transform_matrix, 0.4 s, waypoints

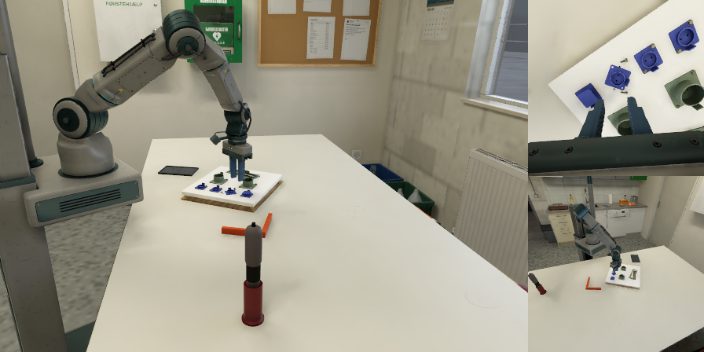R 512 -126 91, 0 0 -100, -4 100 0, 31. Base. Camera -253 -1186 569, 60 72 -34, 77 -64 2
matrix: -0.999 -0.039 -0.003 0.512 -0.039 0.999 0.005 -0.126 0.003 0.005 -1.000 0.091; gripper: 0.031
base: 0.000 0.000 0.000

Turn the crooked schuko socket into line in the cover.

matrix: -0.865 0.502 -0.001 0.504 0.502 0.865 0.002 -0.123 0.002 0.001 -1.000 0.090
base: 0.000 0.000 0.001
